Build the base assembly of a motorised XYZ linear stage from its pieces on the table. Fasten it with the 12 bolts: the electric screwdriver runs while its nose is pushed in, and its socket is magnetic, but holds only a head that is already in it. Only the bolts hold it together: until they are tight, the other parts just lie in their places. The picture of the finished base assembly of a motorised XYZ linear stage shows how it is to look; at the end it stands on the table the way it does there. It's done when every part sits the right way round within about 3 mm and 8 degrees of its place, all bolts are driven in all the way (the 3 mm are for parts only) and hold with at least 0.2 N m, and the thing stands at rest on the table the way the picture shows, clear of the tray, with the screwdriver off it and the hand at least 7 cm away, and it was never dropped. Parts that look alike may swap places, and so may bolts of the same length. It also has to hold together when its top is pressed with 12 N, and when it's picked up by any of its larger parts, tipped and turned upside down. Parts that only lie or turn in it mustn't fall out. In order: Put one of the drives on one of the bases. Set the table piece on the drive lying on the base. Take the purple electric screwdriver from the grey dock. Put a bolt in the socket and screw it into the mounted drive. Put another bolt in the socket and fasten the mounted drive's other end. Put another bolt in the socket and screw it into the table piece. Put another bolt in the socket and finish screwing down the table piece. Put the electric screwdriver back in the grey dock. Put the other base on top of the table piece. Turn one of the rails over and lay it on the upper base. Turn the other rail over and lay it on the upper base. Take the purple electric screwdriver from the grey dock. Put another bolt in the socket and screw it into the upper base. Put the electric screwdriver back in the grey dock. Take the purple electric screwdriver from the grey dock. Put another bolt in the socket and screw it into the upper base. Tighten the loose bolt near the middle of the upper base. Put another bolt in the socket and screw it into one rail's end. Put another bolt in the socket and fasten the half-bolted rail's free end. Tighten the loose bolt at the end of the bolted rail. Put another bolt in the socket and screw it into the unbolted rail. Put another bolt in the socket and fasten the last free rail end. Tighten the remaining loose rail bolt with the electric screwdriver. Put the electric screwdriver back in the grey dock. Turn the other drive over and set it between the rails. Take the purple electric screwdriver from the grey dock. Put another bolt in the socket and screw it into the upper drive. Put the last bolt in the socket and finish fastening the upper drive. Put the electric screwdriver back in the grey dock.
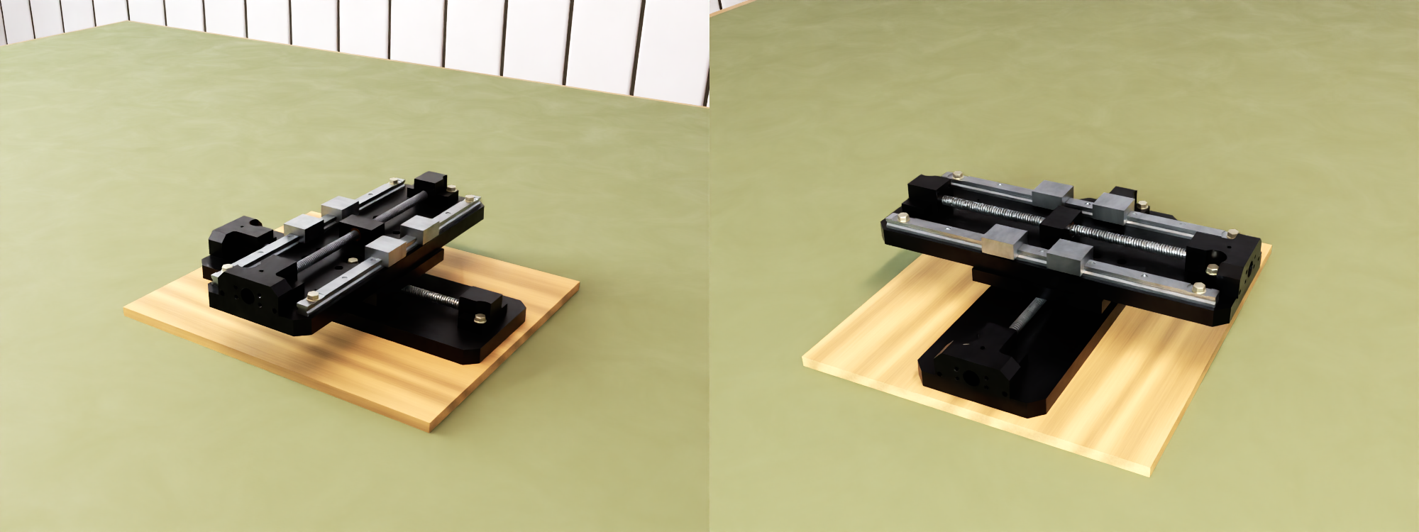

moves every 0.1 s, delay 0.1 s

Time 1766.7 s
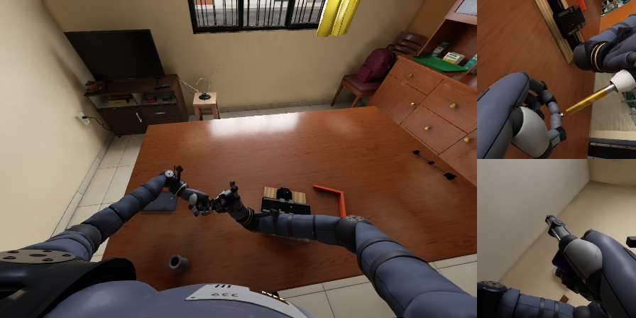C550 R482607296446436445467456584000t567595578i521533576m505529564r489527558l473535568e576611279 L465652305538511408420454461000t518459606i520447608m507455563r490457556l478458551e395612272 E509550

L499502500
hold
hold
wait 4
L500499500501498500500
L500499500503496499500
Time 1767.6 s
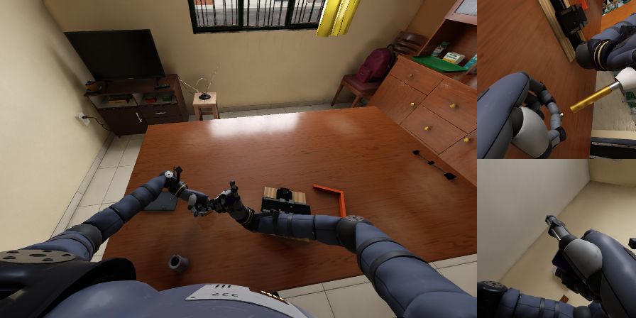C550 R482607296446436445467456584000t567595578i521533576m505529564r489527558l473535568e576611279 L465654305538511408420454461000t518459606i519447608m507455563r490457556l478458551e396612272 E509550

L500500499504494499500
L500499499505493499500
L499499500505492500500
L499499500506491500500
L499499499507490499500
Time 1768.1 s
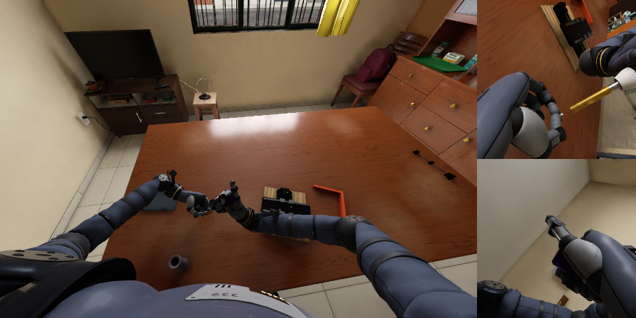C550 R482607296446436445467456584000t567595578i521533576m505529564r489527558l473535568e576611279 L465653305548517414425458450000t518459606i519447608m507455563r490457556l478458551e391611267 E509550

L499499499508489499500
L499499499509488499500
L499499499509487499500e487492477
L499499498508487498500
L500500498508487498500
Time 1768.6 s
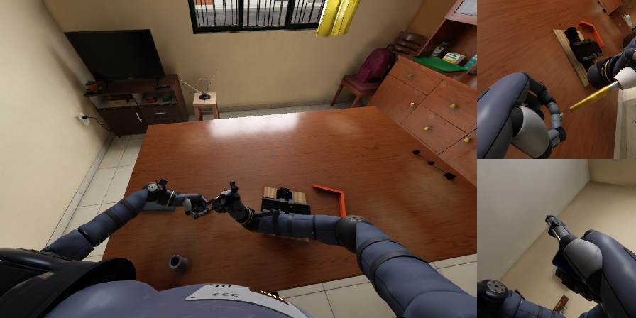C550 R482607296446436445467456584000t567595578i521533576m505529564r489527558l473535568e576611279 L465654306565528429437468429000t518459606i519447608m507455563r490457556l478458551e385608256 E509550

L500500499509487499500
L499499499509487499500
L499499498509487499500
L500499498508488498500
L500499498508488498500
